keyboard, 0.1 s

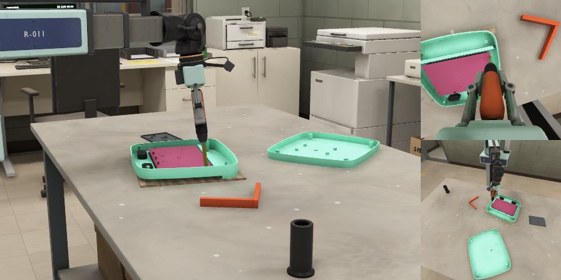R -32 309 1542, 12 99 -5, 6 -6 -100, 30. Base. Camera 473, 0 23 97, 100 1 0

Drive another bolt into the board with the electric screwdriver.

> a1 s2 i1 x10
